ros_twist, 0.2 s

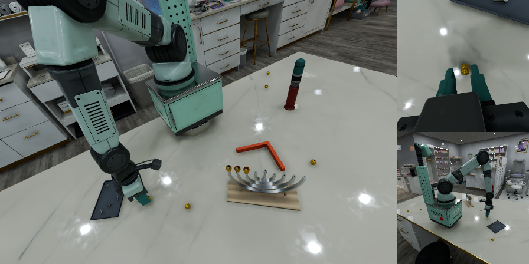R 259 -331 798, 0 1 -100, -100 5 0, 27. Camera 637 -253 1330, -67 29 -68, 51 84 -15

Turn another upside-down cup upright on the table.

twist: {linear: {x: 0.002, y: 0.002, z: 0.003}, angular: {x: -0.35, y: 0.01, z: 0.00}}
gripper: {position: 0.027}
